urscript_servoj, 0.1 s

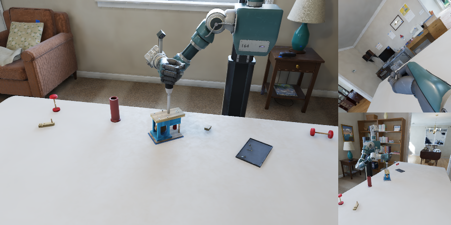R joints -1 36 27 117 91 -51 45, 505 -263 296, 36 93 -9, 93 -35 7, 0, tips 35 65 102, 20 41 65, 5 40 66, -10 34 66, -22 30 63. Torso joints 649. Base. Camera 1397 -197 662, -85 -12 -51, -15 99 1
servoj([-0.0202, 0.6223, 0.4710, 2.0365, 1.5952, -0.8877, 0.7848])
rq_move(255)
set_thumb([0.035, 0.065, 0.102])
set_index([0.020, 0.041, 0.065])
set_middle([0.005, 0.040, 0.066])
set_ring([-0.010, 0.034, 0.066])
set_little([-0.022, 0.030, 0.063])
set_torso([0.649])
set_base([0.000, 0.000, 0.0000])

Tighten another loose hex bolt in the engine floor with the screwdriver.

servoj([-0.0247, 0.6068, 0.4737, 2.0338, 1.6060, -0.8842, 0.7709])
set_thumb([0.034, 0.068, 0.100])
set_index([0.020, 0.046, 0.055])
set_middle([0.005, 0.045, 0.054])
set_ring([-0.010, 0.040, 0.047])
set_little([-0.023, 0.041, 0.048])
set_base([0.000, 0.000, -0.0001])
